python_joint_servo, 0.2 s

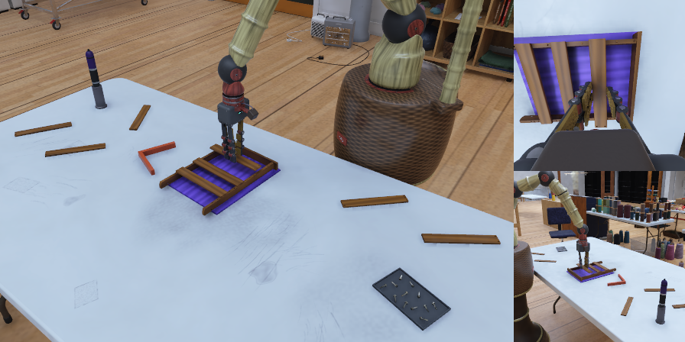R joints 2 27 34 91 0 28 60, 582 -19 70, 0 0 -100, -88 -47 0, 30. Torso joints 255. Base. Camera 941 1106 828, -29 -76 -58, -93 36 0
arm.servo_j([0.037, 0.479, 0.586, 1.592, 0.005, 0.484, 1.044])
arm.gripper.move(0.030)
torso.move(0.255)
base.move(0.000, 0.000, 0.000)

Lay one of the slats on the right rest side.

arm.servo_j([0.035, 0.488, 0.586, 1.585, 0.004, 0.481, 1.047])
arm.gripper.move(0.025)
